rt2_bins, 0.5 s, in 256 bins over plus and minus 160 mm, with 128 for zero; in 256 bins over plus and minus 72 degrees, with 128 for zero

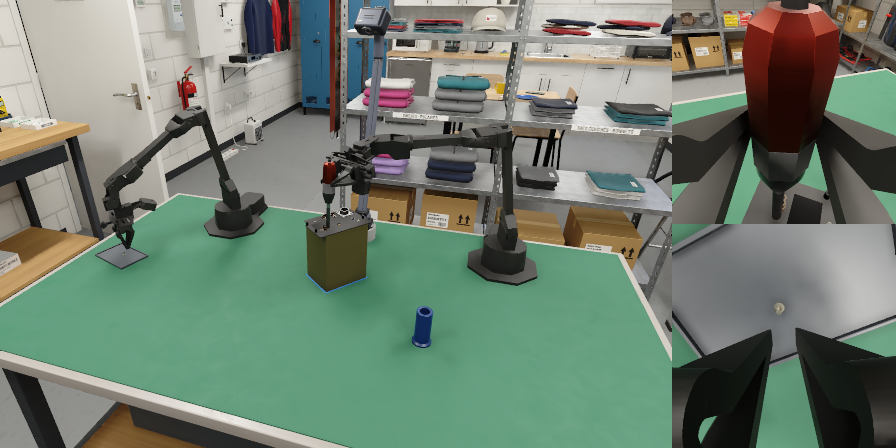R 348 -696 796, -2 1 -100, -60 -80 0, 14. L 320 -15 1082, 88 -39 -28, -40 -91 2, 33. Camera 1341 318 1507, -85 -26 -45, -29 96 0

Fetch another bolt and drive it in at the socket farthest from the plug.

0 128 128 128 128 128 128 202 128 128 128 128 128 128 168
